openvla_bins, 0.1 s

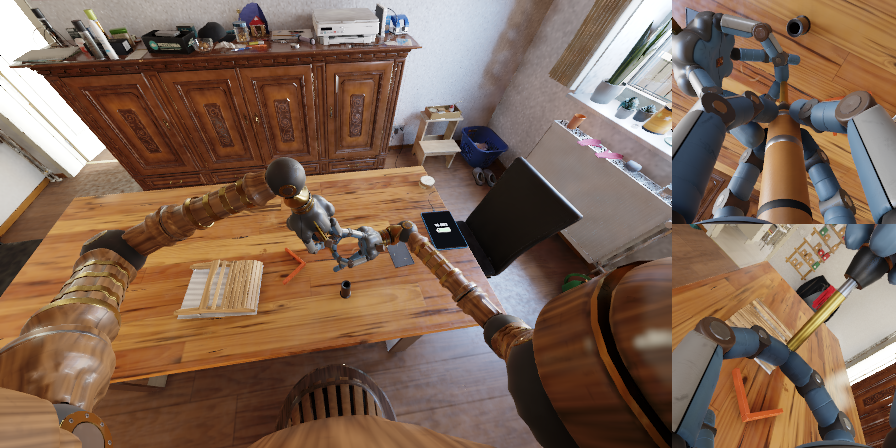R -14 103 830, -96 27 -12, -29 -76 58, 0, tips 0 -7 163, 131 0 168, 1 7 163, -131 0 169. L -39 43 729, 23 49 84, -23 86 -44, 23, tips 0 21 178, 21 0 178, 0 -22 178, -22 0 178. Base. Camera 991, 0 -61 -79

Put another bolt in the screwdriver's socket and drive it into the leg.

128 127 127 128 128 128 0 128 128 128 128 128 128 128 128 128 128 128 128 128 128 128 128 128 128 11 128 128 128 128 128 128 128 128 128 128 128 128 128 128 128
